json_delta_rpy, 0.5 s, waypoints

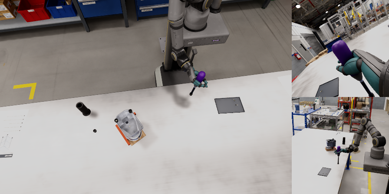R 467 -27 150, 45 86 -24, 89 -46 1, 0, tips 13 43 102, 17 66 106, 3 44 104. Base. Camera 890 -352 870, -46 1 -89, 9 99 -4

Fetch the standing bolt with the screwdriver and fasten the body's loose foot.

{"arm": {"position": {"x": 0.1, "y": -3.7, "z": 1.9}, "rotation": {"roll": 0.0, "pitch": 0.7, "yaw": 0.1}, "thumb": {"thumb_x": -0.5, "thumb_y": 6.6, "thumb_z": -2.7}, "index": {"index_x": 0.0, "index_y": -0.8, "index_z": 0.0}, "middle": {"middle_x": 0.7, "middle_y": -2.9, "middle_z": -1.2}}}
